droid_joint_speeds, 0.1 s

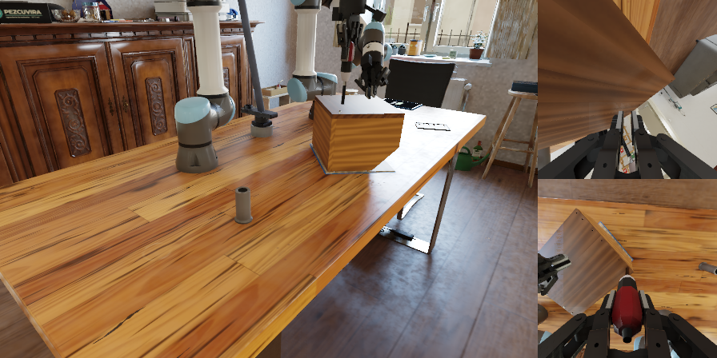R joints 17 -2 85 83 90 14, 473 -153 392, 0 0 -100, 6 -100 0, 30. L joints 16 0 128 166 57 109, 481 26 252, 36 -66 -66, 89 4 45, 10. Camera 989 -1129 489, -58 69 -43, 76 64 1

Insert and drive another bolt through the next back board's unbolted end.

[0.02, 0.00, 0.09, 0.08, 0.00, 0.02, 0.77, -0.47, -0.29, 0.13, -0.49, -0.20, -1.25, 0.88]
